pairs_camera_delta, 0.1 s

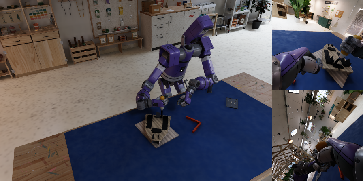R 249 48 1498, 81 -45 38, 55 35 -76, 0, tips 36 65 102, 20 35 72, 5 34 71, -9 31 66. L 336 118 1566, -69 59 42, -10 -66 75, 0, tips 35 -65 102, 21 -42 64, 5 -40 64, -10 -38 58. Base. Camera 1104, -5 -84 -54

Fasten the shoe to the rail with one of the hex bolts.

R: position x=-1 y=+0 z=+0 rotation rx=-0.1 ry=-0.1 rz=+0.2 thumb thumb_x=-2 thumb_y=+9 thumb_z=-6 index index_x=+2 index_y=+8 index_z=-15 middle middle_x=+0 middle_y=+9 middle_z=-13 ring ring_x=-1 ring_y=+10 ring_z=-14 | L: position x=+0 y=+0 z=+0 thumb thumb_x=+0 thumb_y=-1 thumb_z=+0 index index_x=+0 index_y=+0 index_z=+1 middle middle_x=+0 middle_y=+0 middle_z=+0 ring ring_x=+0 ring_y=+0 ring_z=+1 | base forward=+0 left=+0 turn_left=+0.0
